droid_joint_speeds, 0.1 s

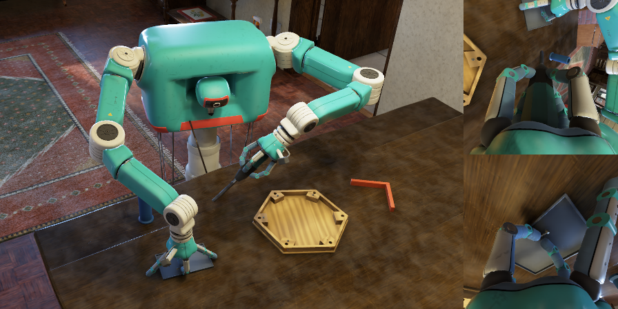R joints 70 32 -79 60 -97 72 36, 561 -202 3, 0 0 -100, -100 -9 0, 5, tips 0 -10 112, 96 0 109, 0 9 111, -97 0 108. L joints 77 50 -69 107 -75 48 14, 434 24 221, -2 -69 -72, 64 -56 52, 26, tips 0 20 121, 20 0 122, 0 -20 123, -20 0 122. Torso joints 426. Base. Camera 1527 -386 1104, -77 25 -58, 28 96 4

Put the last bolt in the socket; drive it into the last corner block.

[-0.01, 0.02, -0.01, 0.06, -0.01, 0.00, 0.03, 0.94, 0.000, 0.000, 0.000, 0.000, 0.000, 0.000, 0.000, 0.000, 0.000, 0.000, 0.000, 0.000, 0.00, 0.00, 0.00, 0.00, 0.00, 0.00, 0.00, 0.91, 0.000, 0.000, 0.000, 0.000, 0.000, 0.000, 0.000, 0.000, 0.000, 0.000, 0.000, 0.000, 0.000, 0.000, 0.000, 0.00]
